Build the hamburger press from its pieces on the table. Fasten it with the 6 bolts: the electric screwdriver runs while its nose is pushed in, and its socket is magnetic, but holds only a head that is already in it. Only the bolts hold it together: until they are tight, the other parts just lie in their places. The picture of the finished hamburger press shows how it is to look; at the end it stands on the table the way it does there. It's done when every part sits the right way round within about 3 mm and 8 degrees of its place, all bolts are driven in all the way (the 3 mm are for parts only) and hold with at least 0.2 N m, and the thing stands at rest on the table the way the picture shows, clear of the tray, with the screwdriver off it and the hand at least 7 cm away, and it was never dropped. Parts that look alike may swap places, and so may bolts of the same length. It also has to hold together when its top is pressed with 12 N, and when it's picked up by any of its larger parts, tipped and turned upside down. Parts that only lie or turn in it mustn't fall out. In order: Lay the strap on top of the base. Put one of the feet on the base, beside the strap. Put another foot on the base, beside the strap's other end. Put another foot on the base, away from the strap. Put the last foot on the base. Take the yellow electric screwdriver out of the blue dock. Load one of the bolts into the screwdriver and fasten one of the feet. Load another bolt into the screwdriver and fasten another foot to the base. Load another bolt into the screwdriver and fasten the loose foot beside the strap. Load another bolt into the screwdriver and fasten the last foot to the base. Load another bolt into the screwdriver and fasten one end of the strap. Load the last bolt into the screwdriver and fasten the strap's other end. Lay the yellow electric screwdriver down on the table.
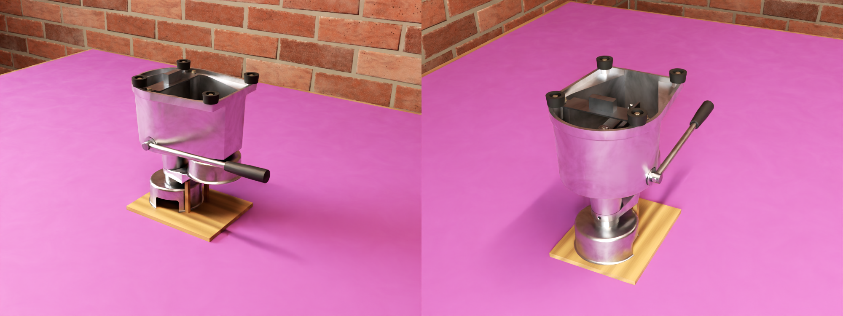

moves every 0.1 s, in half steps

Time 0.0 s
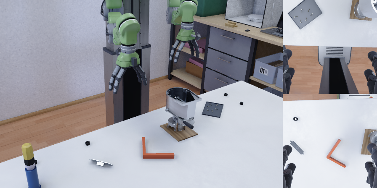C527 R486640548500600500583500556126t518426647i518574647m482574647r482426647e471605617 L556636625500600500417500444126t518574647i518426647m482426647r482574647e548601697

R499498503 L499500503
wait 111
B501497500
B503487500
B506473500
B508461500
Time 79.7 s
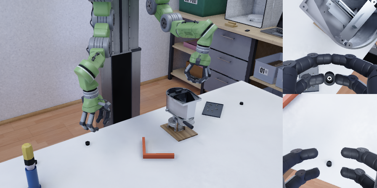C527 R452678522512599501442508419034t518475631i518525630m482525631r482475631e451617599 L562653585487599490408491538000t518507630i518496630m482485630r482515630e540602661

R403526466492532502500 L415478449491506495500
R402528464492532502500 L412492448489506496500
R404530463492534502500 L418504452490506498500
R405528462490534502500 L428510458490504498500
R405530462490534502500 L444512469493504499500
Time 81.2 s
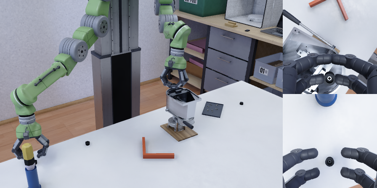C527 R392698499505598480403500476034t518475631i518525630m482525631r482475631e426611575 L535653568490598482410499543000t518507630i518496630m482485630r482515630e535602656

hold
hold
hold
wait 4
L499500503
L488508499497500499500
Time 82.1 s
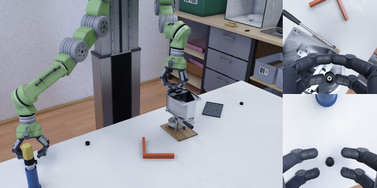C527 R392698499505598479403500476034t518475631i518525630m482525631r482475631e426611575 L535653568491598482410499543000t518507630i518496630m482485630r482515630e535602656

L474518497e495522498
Re499500498 L467526495497500499500
L469528495497500499500
L481524498
L493520503
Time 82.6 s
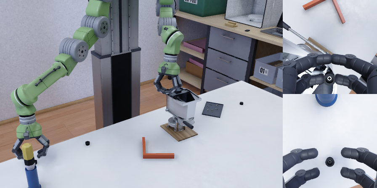C527 R392698499505598480403500476034t518475631i518525630m482525631r482475631e426611575 L528660566492598480410501543000t518507630i518496630m482485630r482515630e534606656

L500512504
L502506504
hold
Li500509494
hold
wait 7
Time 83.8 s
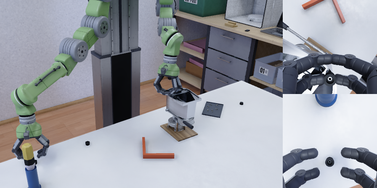C527 R392698499505598479403500476034t518475631i518525630m482525631r482475631e426611575 L528661566491598480410501543000t518506630i518498630m482486629r482515630e534607656

L503498501
hold
L502498499
hold
L503500501
hold
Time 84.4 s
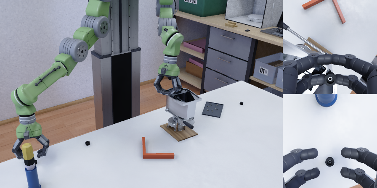C527 R392698499505598479403500476034t518475631i518525630m482525631r482475631e426611575 L528661566491598480410501543000t518506630i518498630m482487629r482515630e534607656

L503502501
hold
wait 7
L503498501
L503496501
L504494500
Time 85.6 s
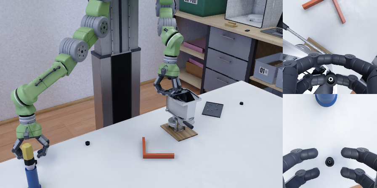C527 R392698499505598479403500476034t518475631i518525630m482525631r482475631e426611575 L528661566492598480410501543000t518506630i518498630m482488629r482515630e534607656

hold
L504496500
L504498500
L504500500
hold
hold
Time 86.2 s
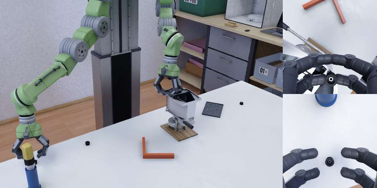C527 R392698499505598479403500476034t518475631i518525630m482525631r482475631e426611575 L529661566491598480410501543000t518506630i518498630m482488629r482516630e534607656

hold
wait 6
L504496500498502501500
L504494500
hold
L504496500
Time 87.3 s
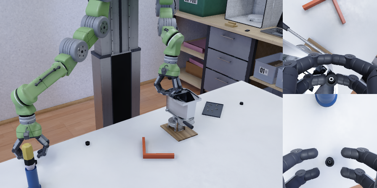C527 R392698499505598479403500476034t518475631i518525630m482525631r482475631e426611575 L529661566491597480410501543000t518506630i518498630m482488629r482516631e534607656

L504500500
hold
hold
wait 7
Lt500497497i500506495m500504497r500491495
Lt500505500i500495499m500498500r500497498
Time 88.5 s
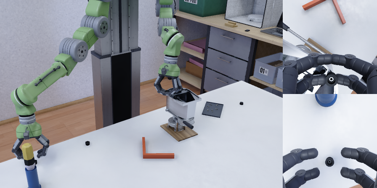C527 R392698499505598479403500476034t518475631i518525630m482525631r482475631e426611575 L529661566491597480410501543000t518507630i518498630m482488629r482516630e534607656

Lt500513501i500484501m500492502r500504500
Lt500515502i500480501m500490502r500506500
Lm500491502r500506501
Lt500505500
Lm500498500r500501500
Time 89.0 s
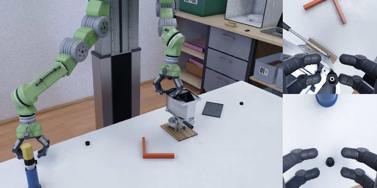C527 R392698499505598479403500476034t518475631i518525630m482525631r482475631e427611575 L529661565491597480410501544028t518522631i518478630m482478631r482522631e534607656

hold
hold
hold
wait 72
R501506502t500501500i500499500m500499500r500501500
R501520502
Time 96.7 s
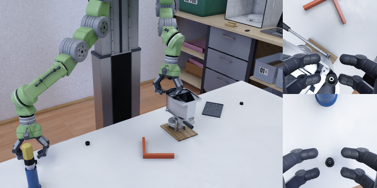C527 R392699499505598479403500476033t518475631i518525630m482525631r482475631e426611575 L529661565491597480410501544029t518522631i518478630m482478631r482522630e534607656

R501532502
R499540503
R499538503
R499526503
R502512504
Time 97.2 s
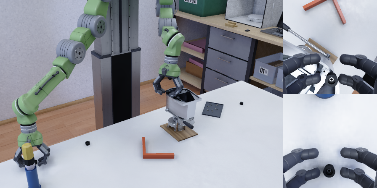C527 R392708499505598480403500476032t518476631i518524630m482524631r482476631e424612572 L529661565491597480410501544029t518522631i518478630m482478631r482522630e534607656

R502502504
R502500504
R501498502
Rt500505500i500495500m500495500r500505500
R501498502
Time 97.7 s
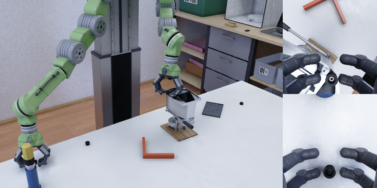C527 R392708499505598479403500476028t518478631i518522630m482522631r482478631e424612571 L529661565491597480410501544029t518522631i518478630m482478631r482522630e534607656

R501500502m500495500r500505500
Rt500503500i500495500m500495500r500505500
Ri500495500m500495500r500505500
Rt500502500m500495500r500505500
Rt500503500i500495500m500498500r500502500
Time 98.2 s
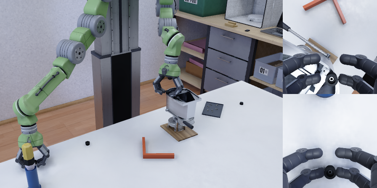C527 R392709499505598479403500476017t518482631i518516630m482517631r482483631e424612571 L529661565491597480410501544029t518522631i518478630m482478631r482522630e534607656

Rt500504500i500495501m500500499r500500499
Ri500495500m500500499r500500499
Rt500504500i500495500
Rt500504500i500495500
R501496502t500504500i500495500
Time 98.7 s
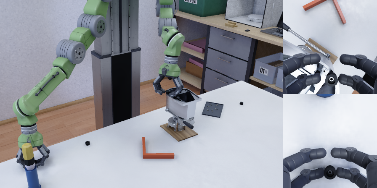C527 R392709499505598479403500476004t518488631i518509631m482517631r482483631e424612571 L529661565491597480410501544029t518522631i518478630m482478631r482522630e534607656

Rt500504500i500495500
Rt500504500
Rt500504500
Rt500504500
Rt500504499
Rt500500498i500496498m500497499r500503499
Rt500502496i500492495m500493497r500507497
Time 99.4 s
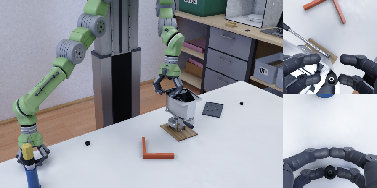C527 R392709499505598479403500476000t518493631i518506632m482517631r482483630e424612571 L529661565491597480410501544029t518522631i518478630m482478631r482522630e534607656

Rt500504495i500489493m500490495r500510495
Rt500506496i500490493m500490495r500510495
hold
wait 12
R501494502 L502496504
R501490502 L503490505
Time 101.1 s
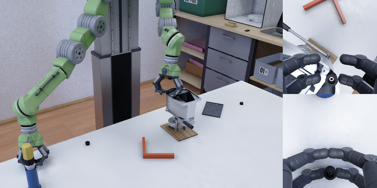C527 R392708499505598479403500476000t518492630i518504630m482515630r482485630e424612571 L529661565491597480410501544029t518522631i518478630m482478631r482522630e534607656

R504482505500498500500 L506482508
R510474507 L510474513
R525466511503494501500 L524468518501502502500t500503500i500497500m500497500r500503500e503500503
R544460515503490501500 L541466523503504501500e508508503
R564458519504486500500e540510534 L564468528503506501500
